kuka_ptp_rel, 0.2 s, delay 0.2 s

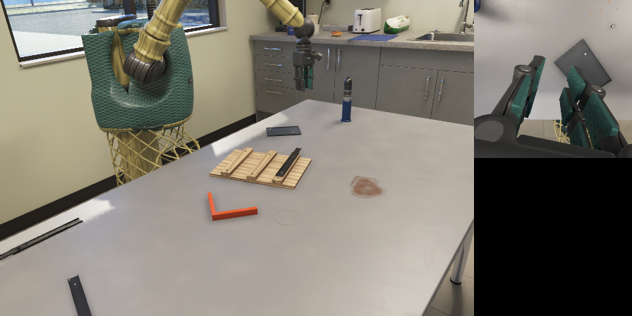R joints 147 -4 12 101 -7 -45 -119, 746 -92 956, 2 -2 -100, -70 -71 0, 31. Torso joints 530. Base. Camera 831 -1718 1374, -22 88 -42, 98 21 -6

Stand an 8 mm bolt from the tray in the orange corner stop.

PTP_REL {A1 -2.12, A2 0.10, A3 -0.92, A4 3.35, A5 -0.66, A6 5.74, A7 -1.15}
GRIP(27.3)
SET_torso({t1 1.0})
